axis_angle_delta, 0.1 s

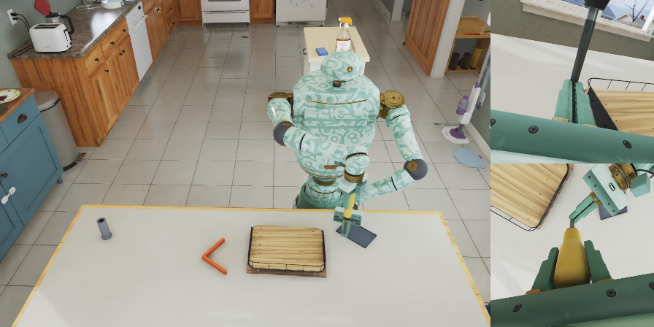R 540 21 289, 0 1 -100, -71 70 0, 34. L 530 23 113, 96 -26 -6, -26 -97 0, 3. Base. Camera 1642 -248 1305, -79 -8 -60, -7 100 -4

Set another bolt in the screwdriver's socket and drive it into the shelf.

right position: 0.0 0.0 0.1; rotation: -0.65 0.54 -0.54 0.2; gripper: 0.0
left position: 0.0 0.0 0.2; rotation: -0.61 -0.79 0.00 0.7; gripper: 0.3
base: 0.0 0.0 0.0
